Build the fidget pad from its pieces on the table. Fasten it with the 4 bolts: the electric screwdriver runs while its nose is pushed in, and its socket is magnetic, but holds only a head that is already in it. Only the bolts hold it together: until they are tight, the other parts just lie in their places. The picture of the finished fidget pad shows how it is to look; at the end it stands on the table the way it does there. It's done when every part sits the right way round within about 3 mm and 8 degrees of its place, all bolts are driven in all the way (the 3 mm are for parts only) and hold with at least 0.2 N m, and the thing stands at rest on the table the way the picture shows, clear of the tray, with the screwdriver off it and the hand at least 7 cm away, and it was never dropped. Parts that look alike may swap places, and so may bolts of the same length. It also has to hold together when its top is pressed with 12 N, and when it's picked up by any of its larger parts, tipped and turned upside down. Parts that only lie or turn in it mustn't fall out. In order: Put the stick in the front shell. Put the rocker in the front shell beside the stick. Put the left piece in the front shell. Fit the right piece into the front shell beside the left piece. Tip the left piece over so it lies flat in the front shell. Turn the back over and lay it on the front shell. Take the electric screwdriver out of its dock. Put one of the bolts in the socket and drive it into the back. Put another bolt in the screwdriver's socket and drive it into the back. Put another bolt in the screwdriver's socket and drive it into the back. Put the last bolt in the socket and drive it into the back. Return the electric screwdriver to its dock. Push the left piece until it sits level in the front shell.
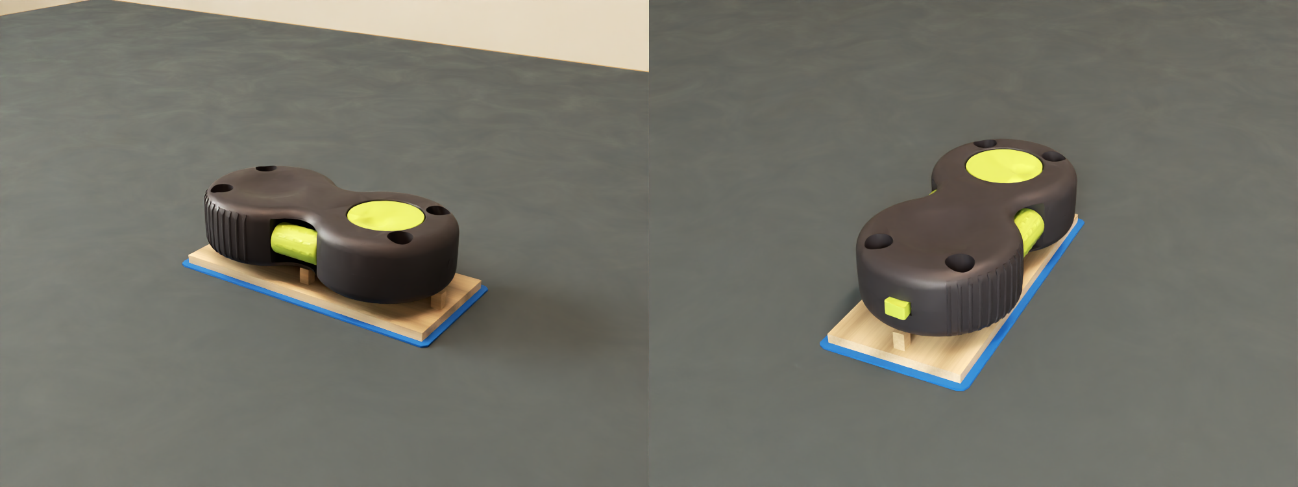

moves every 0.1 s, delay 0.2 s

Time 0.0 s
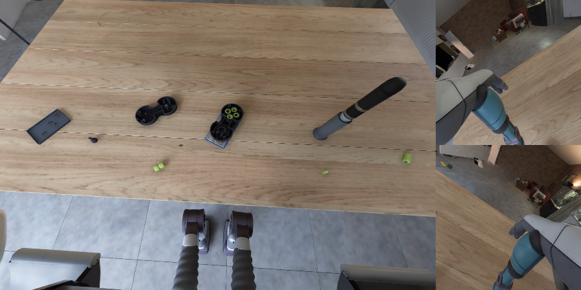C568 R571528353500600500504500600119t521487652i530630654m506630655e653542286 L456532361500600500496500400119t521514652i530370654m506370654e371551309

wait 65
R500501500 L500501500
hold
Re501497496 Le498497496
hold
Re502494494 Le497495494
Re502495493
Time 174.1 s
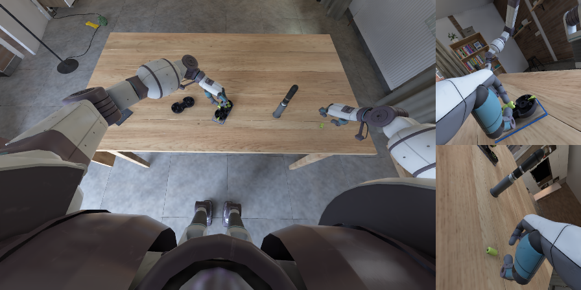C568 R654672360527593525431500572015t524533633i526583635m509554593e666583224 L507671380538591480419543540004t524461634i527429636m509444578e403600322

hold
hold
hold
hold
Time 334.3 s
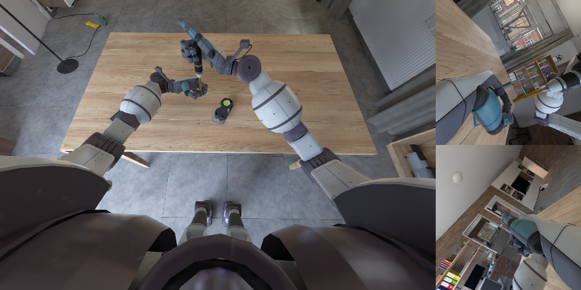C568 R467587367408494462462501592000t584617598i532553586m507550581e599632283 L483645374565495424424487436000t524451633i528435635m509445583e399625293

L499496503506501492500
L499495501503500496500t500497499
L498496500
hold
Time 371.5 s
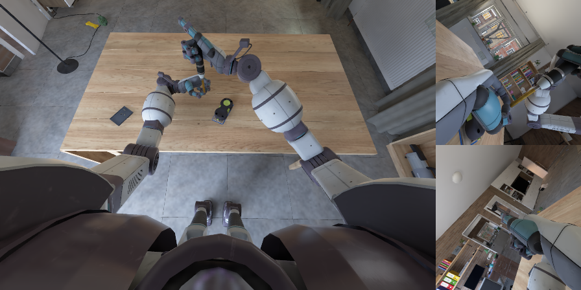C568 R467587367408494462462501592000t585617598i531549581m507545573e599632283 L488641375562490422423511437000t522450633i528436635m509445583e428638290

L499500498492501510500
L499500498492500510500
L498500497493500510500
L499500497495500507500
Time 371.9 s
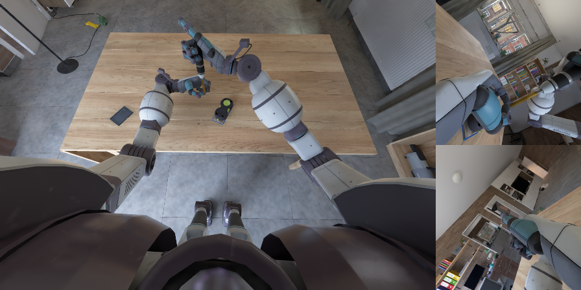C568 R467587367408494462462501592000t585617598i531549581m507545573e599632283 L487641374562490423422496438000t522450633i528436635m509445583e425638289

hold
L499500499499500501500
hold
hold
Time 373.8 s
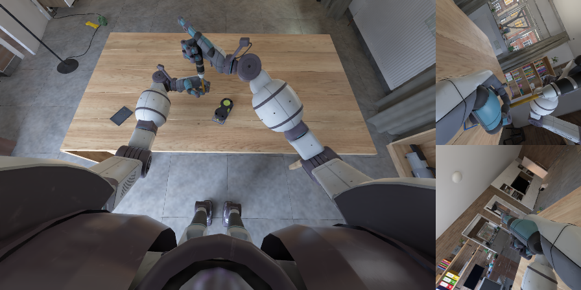C568 R467586367408495462462501592000t585617598i532549581m507545573e599632284 L487640374563490423423486438000t521449633i528436635m509445584e421638287

Rm500503495 Lt504492496i501508495m500500498
Lt505492496i502509495m500499498
Lt505491495m500499498
L500497500i501510494m500499498
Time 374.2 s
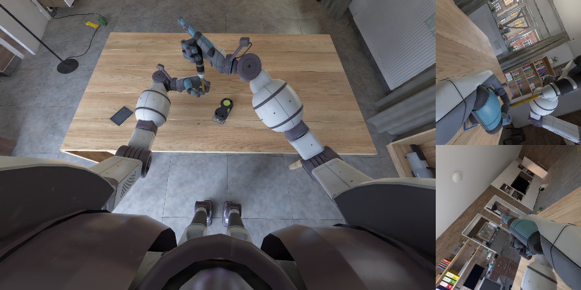C568 R467586367408495462462501592000t585617598i532549581m507545573e600631284 L487640374563490423423486438000t520449633i528436635m509445582e421638287

Lt504491495m500500498
hold
L499499499t506495498i501507496
L499498499t506494498m500500501
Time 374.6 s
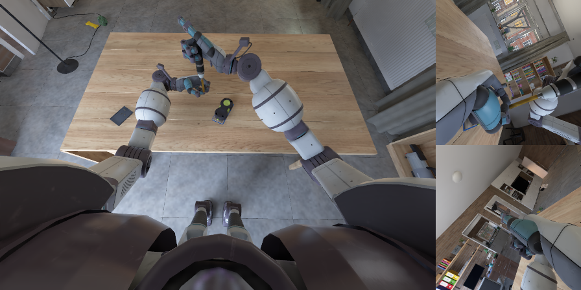C568 R467586367408495462462501592000t585617598i532549581m507545573e599632284 L487639374563490423423486438000t519447632i528437635m509444579e421637288

Li502508495
Lt507494497
L500498500t507494497
L500497500t506494496i500509494
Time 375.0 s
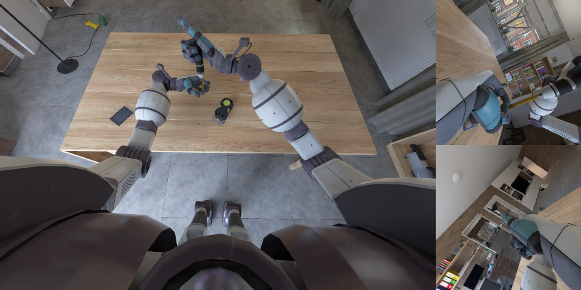C568 R467586367408495462462501592000t585617598i532549581m507545573e599632284 L487639374563490423423486438000t519447632i529437635m509444580e421638287

Lt506492496i500510494m500500499
hold
hold
Lm500500499
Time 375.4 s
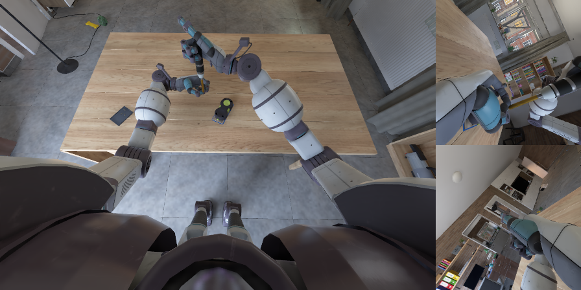C568 R467586366408495462462501592000t585617598i532549581m507545573e599632284 L487639374563490423423486438000t518446632i529438635m509444580e421637287

Lt507493497i500508494
Lt505505503i498494502m500500501
Ri500501496 L500501499500500502500m500501506
L500499499500500505500m500501509
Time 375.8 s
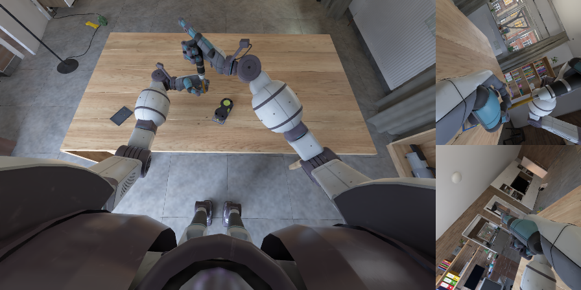C568 R467587367408494462462501592000t585617598i532549581m507544572e599632283 L487638374563490423423486438000t519443631i530441633m509444579e421637288

L500497499498500503500i499495502m500501509
L500497499496500499500m500500507
Ri501501496 L501498499496500495500
L501497499499500493500m499500503
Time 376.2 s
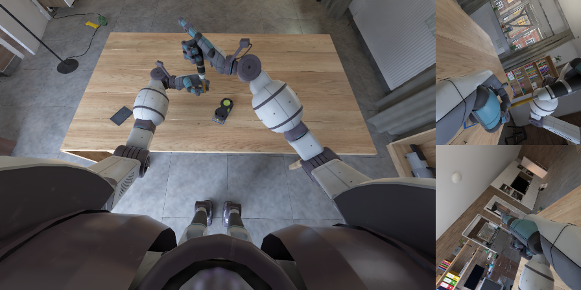C568 R467587367408494462462501592000t585617598i531549581m507544572e599632284 L487638374563491423423482439000t518444631i529440633m509446589e419637287

L501497500503500494500
L501496500507499497500m500500501
L500495501507499502500
L499496500505500506500
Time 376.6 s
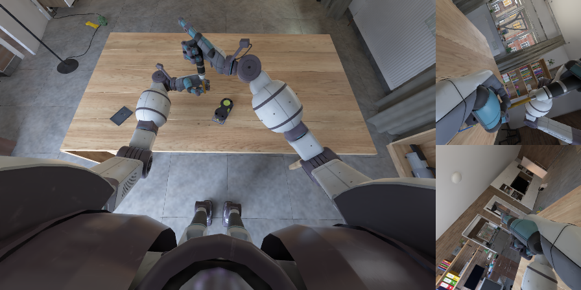C568 R467587367408494462462502592000t585617598i532548580m507544572e599632283 L487636374563486423422489438000t518444631i529440634m508446592e422638287

L499496499500500507500
L500497499496500506500
L500498499494500503500
L500497499494500498500
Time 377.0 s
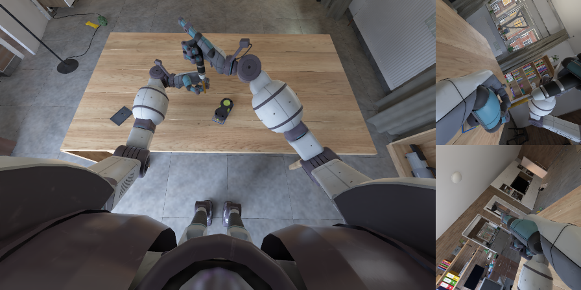C568 R467587367408494462462501592000t585617598i532548580m507544572e599632283 L487635374564494423423485438000t518444631i529440634m509446592e420637287

L500497499497500496500
L501497500502500497500
L501496500504500498500
hold
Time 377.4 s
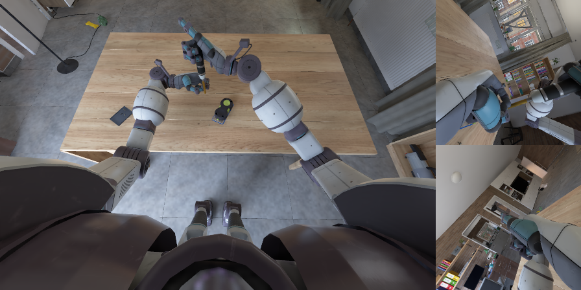C568 R467587367408494462462502592000t585617598i532548580m507544572e599632283 L486634374563488424423483439000t518444631i529440634m509446592e420637287

hold
L500500500
hold
Le514504499
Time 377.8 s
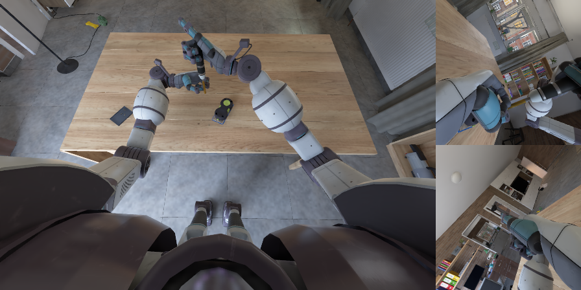C568 R467587367408494462462502593000t585617598i532548580m507544572e599632283 L487633374563490423423486438000t518444631i529440634m509446592e420637287

hold
L502502499
L501502499
L501504499
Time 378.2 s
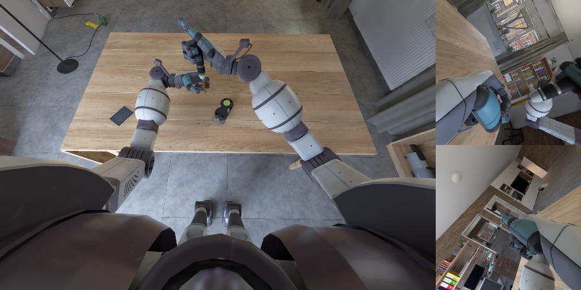C568 R467587367408494462462501592000t585617598i532548580m507544572e599632283 L486633374563490423423486438000t518444631i529440634m509446592e423638287

L500505500
L500505500
L500505499
L501506499
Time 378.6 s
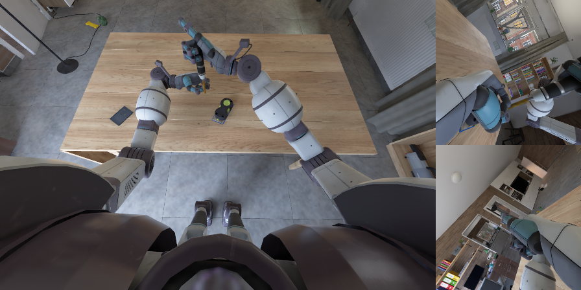C568 R467587367408494462462502593000t585617598i532548580m507544572e599632283 L487635374563489423423486438000t518444631i529440634m509446592e424639287

L501506499
L501506500
L500506500
L500506500
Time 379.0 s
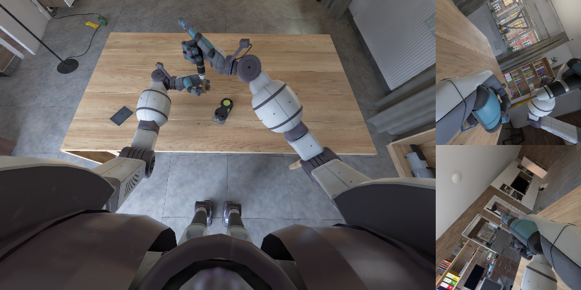C568 R467587367408494462462501592000t585617598i532548580m507544572e599632283 L487637374563489423423486438000t518444631i529440634m509446592e424639287

L501505499
L501506499
L500506499
L500506499
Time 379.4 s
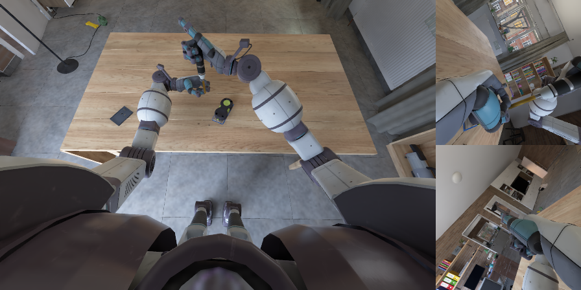C568 R467587367408494462462501592000t585617598i532548580m507544572e599632283 L487640374563490423423486438000t518444631i529440634m509446592e425639287

L500505499
L500505500
L500505500
L500505500
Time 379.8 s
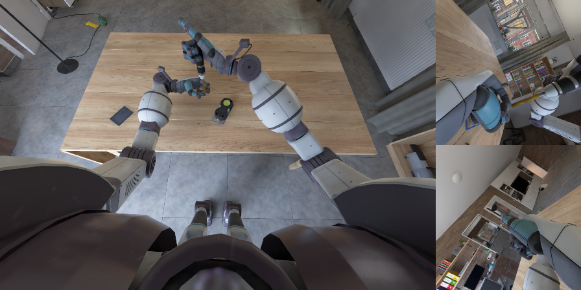C568 R467587367408494462462501592000t585617598i532548580m507544572e599632283 L487642374563489423423486438000t518444631i529440634m509446592e425639287

L500505500
L500504500
L500503500
L500502499
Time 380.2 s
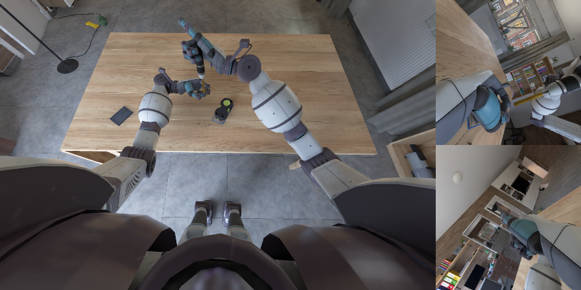C568 R467587367408494462462501592000t585617598i532548580m507544572e599632283 L487645374563490423423486438000t518444631i529440634m509446592e425639288

hold
hold
hold
hold
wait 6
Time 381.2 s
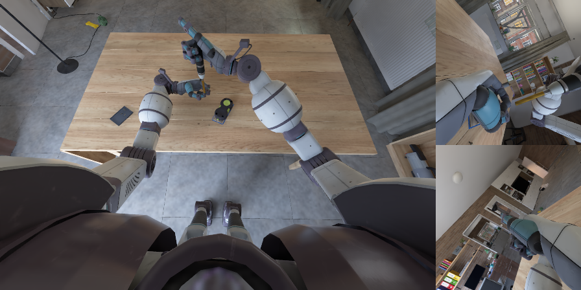C568 R467587367408494462462501592000t585617598i532548580m507544572e599632283 L487645374563490423423486438000t518444631i529440634m509446592e425639287

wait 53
R502499499 L500500501
R507499499 L499502502
R516499499 L497504504
R527499498 L494507507
R536499497501500500500 L492509511t505504502i499494502
R543499497 L491510512t504507502i498492502
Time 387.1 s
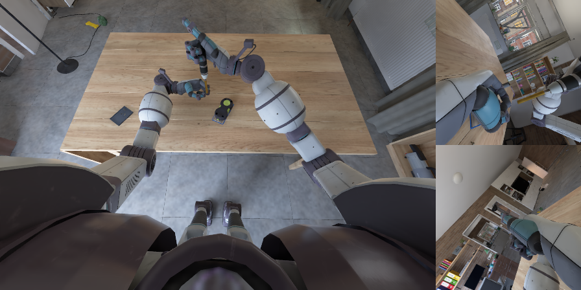C568 R472587366408494462462501592000t585617598i532548580m507544572e601632282 L486646375563490423423486438000t518444631i529440634m509446592e425638288

R546499497 L492509511t505505502i499494502
R549497497 L494507508t504508502i499491502
R551497496502499500500 L497504505t503511503i498488503
R553498497 Li498487503
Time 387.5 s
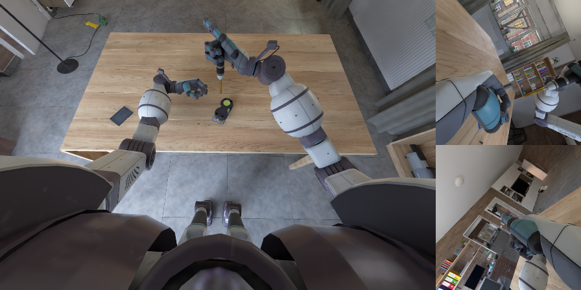C568 R489586365407494463462500593000t585617598i532548580m507544572e610631275 L482650379563489423423486438000t518444630i529440633m509446592e425635294

R552500496 Li498488503
R551499496501499500500 Lt504507503
R548498496 Lt504503501
R544498498501500500500e518493485
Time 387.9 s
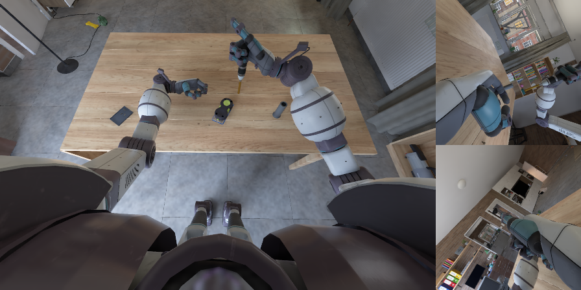C568 R510586364408494462462498593000t585617598i532548580m507544572e620629266 L482651380563490423423486438000t521454633i527428635m509446592e425634296

R536498499i500501496
R525499500501499500500
R514498501
R505499500 L499500500
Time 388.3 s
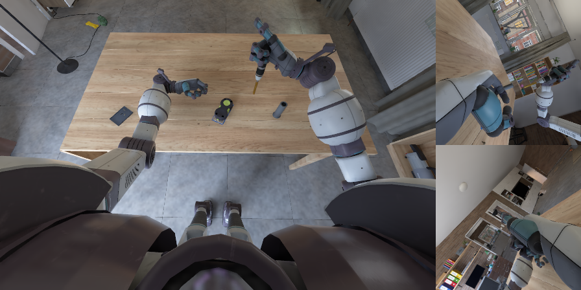C568 R527585363407494463463497593000t585617598i532548580m507544572e627627258 L482651380563490423423486438000t524456633i527427635m509446592e425634295

R501500500
hold
hold
hold
hold
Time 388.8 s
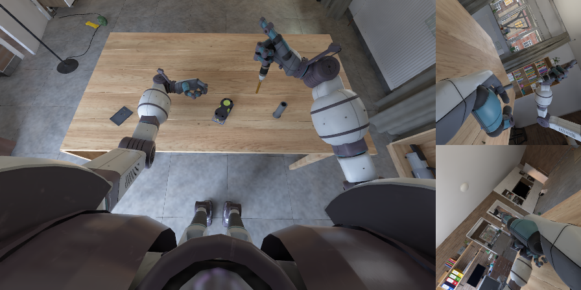C568 R530585363408494462462497592000t585617598i532548580m507544572e628626258 L482651380563490423423486438000t524456633i527427635m509446592e425634295

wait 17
L500500500500500501500
L500501499500499502500
L500502498501497504500
L499504495502495508500
L499504492503493511500
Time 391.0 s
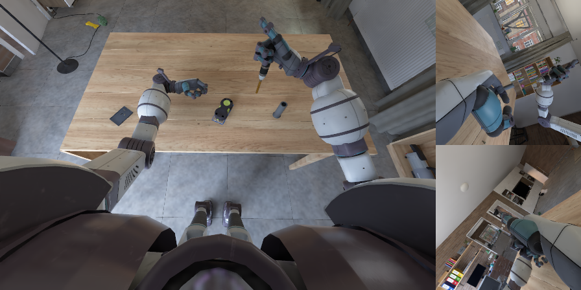C568 R530585363408494462462497592000t585617598i532548580m507544572e627626258 L482651380565492424424484437000t524456633i527427635m509446592e424635294

L498506490503492514500
L498507489503491516500
L499507489504490516500
L500507489504489516500
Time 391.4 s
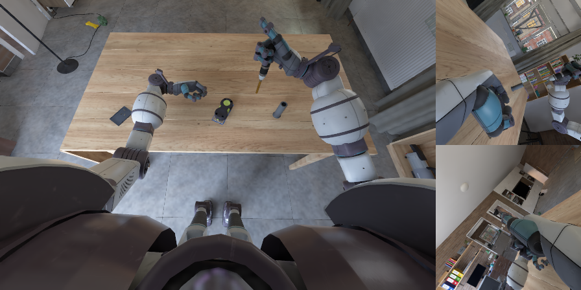C568 R530585363408494462462497592000t585617598i532548580m507544572e627626258 L482654377571505430433475430000t524456633i527427635m509446592e419638286

L500508489504490516500
L500507489504490516500
L501508488504490516500
L501509488504490516500
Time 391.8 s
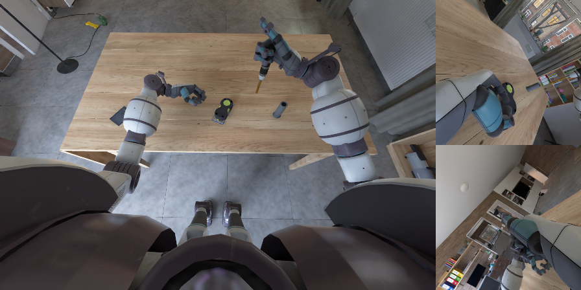C568 R530585363408494462462497592000t585617598i532548580m507544572e627626258 L482658373577526442451465420000t524456633i527427635m509446592e411641273

L501508488504490516500
L500507489503490516500
L501508489503490516500
L502508490504490516500
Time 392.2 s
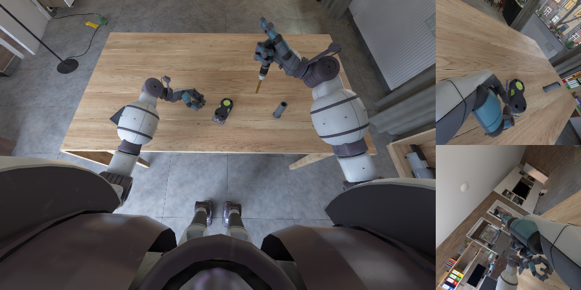C568 R530585363408494462462497592000t585617598i532548580m507544572e627626258 L482662369576547455472460412000t524456633i527427635m509446592e404642262

L503508490504491516500
L503508489504491516500
L502508489504490517500
L503508488504490517500
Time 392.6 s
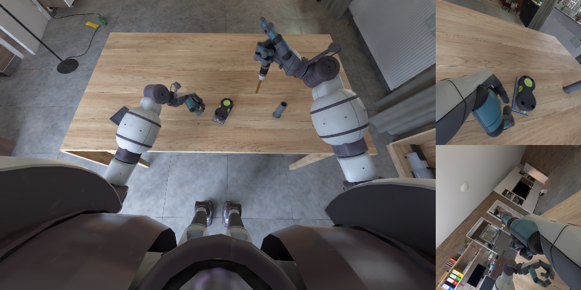C568 R530585363408494462462497592000t585617598i532548580m507544572e627626258 L483666366568565467494461408000t524456633i527427635m509446592e401642255

L503508489504491516500
L503509489503491516500
L503509489503490517500
L504509489504490517500
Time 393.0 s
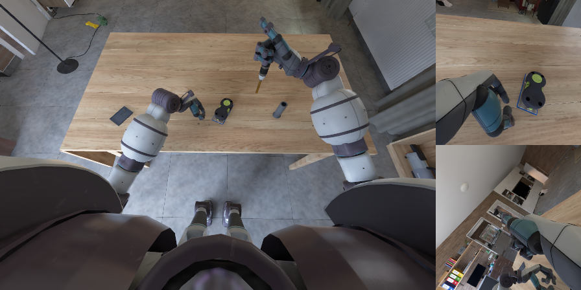C568 R529585363408494462462497592000t585617598i532548580m507544572e627626258 L483670362555581480515467407000t524456633i527427635m509446592e402643249

L504509489504491517500
L504509489503491517500
L504509490503490517500
L504510490503490517500
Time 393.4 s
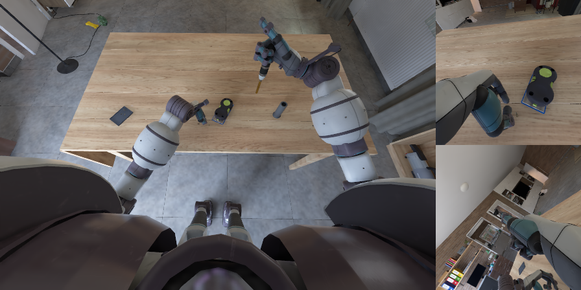C568 R529585363408494462462497592000t585617598i532548580m507544572e627626258 L483674358537592491535477409000t524456633i527427635m509446592e407646246

L505510489503491517500
L504510490503491517500
L504510491503492516500
L503509494502493513500
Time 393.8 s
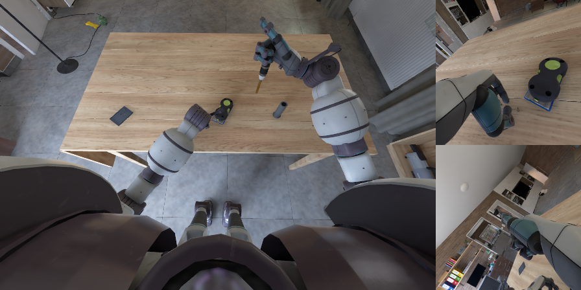C568 R529585363408494462462497592000t585617598i532548580m507544572e627626258 L484678354516599500551491414000t524456633i527427635m509446592e416649244

L502507496501495509500e510501505
L501504497500497506500
hold
hold
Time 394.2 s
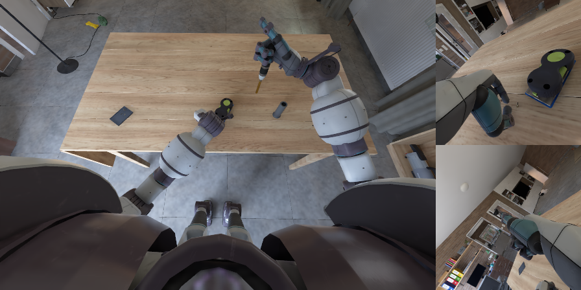C568 R529585364408494462462497592000t585617598i532548580m507544572e627627258 L484681352500600503559503419000t524456633i527427635m509446592e422651245

hold
hold
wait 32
L500499501500502500500
L501498502500506500500
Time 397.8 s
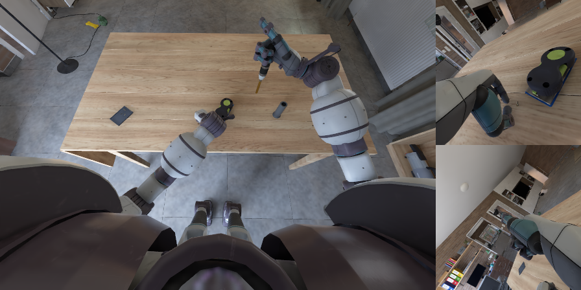C568 R530585364408494462462497592000t585617598i532548580m507544572e627626258 L484682352499600503559503420000t524456633i527427635m509446592e423651246

L501498504500511499500
L501497505500514498500
L500496506500517497500
L500497506500519497500e469489507
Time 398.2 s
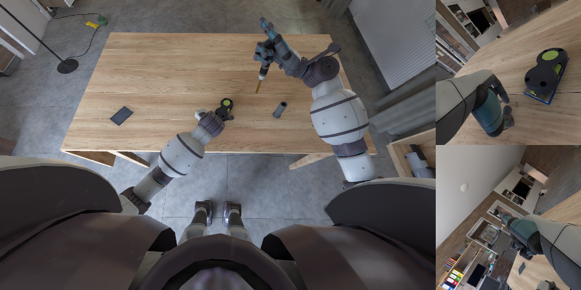C568 R529585364408494462462497592000t585617598i532548580m507544572e627626258 L485681353499600503551503414000t524456633i527427635m509446592e420650247

L499498506500520497500
L500498506500520497500
L501498506500519497500
L501499507500519497500
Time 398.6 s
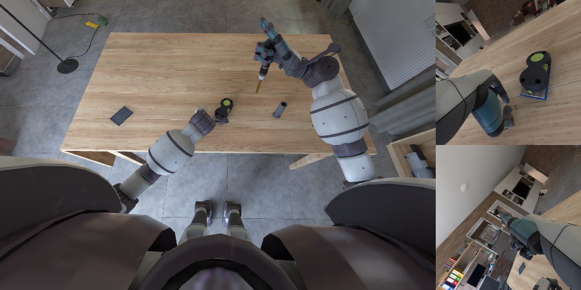C568 R530585364408494462462497592000t585617598i532548580m507544572e627626258 L485680355503600502526501404000t524456633i527427635m509446592e408646250

L501500507500520497500
L501500507500520496500e470482514
L500501507499520496500
L500501507499519496500
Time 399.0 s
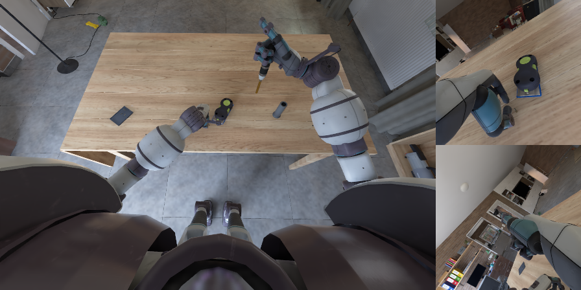C568 R529585364408494462462497592000t585617598i532548580m507544572e627626258 L486680358506600501499501400000t524456633i527427635m509446592e398641254

L501501506500519497500
L501501506500519497500
L500501507500517497500
L500501506499513497500
